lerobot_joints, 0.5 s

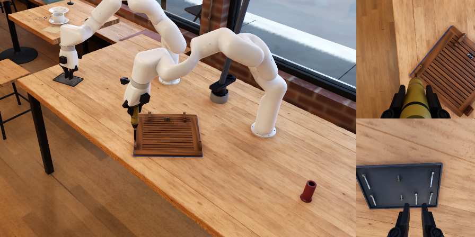R joints -22 32 -21 106 27 42 103, 509 -692 56, 14 4 -99, -29 96 0, 20. L joints 26 34 -1 71 15 71 106, 627 -1 239, -2 -25 -97, -100 9 0, 33. Camera 1456 942 1137, -61 -52 -60, -68 73 6
{"right_j1.pos": -21.9, "right_j2.pos": 32.1, "right_j3.pos": -21.0, "right_j4.pos": 106.2, "right_j5.pos": 27.1, "right_j6.pos": 41.8, "right_j7.pos": 103.4, "right_grip.pos": 22, "left_j1.pos": 26.4, "left_j2.pos": 33.6, "left_j3.pos": -1.0, "left_j4.pos": 70.9, "left_j5.pos": 15.1, "left_j6.pos": 70.9, "left_j7.pos": 106.2, "left_grip.pos": 37}

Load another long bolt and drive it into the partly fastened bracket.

{"right_j1.pos": -22.0, "right_j2.pos": 32.8, "right_j3.pos": -20.6, "right_j4.pos": 106.4, "right_j5.pos": 27.7, "right_j6.pos": 40.8, "right_j7.pos": 102.9, "right_grip.pos": 22, "left_j1.pos": 26.4, "left_j2.pos": 33.6, "left_j3.pos": -1.0, "left_j4.pos": 70.7, "left_j5.pos": 15.1, "left_j6.pos": 71.0, "left_j7.pos": 106.2, "left_grip.pos": 0}
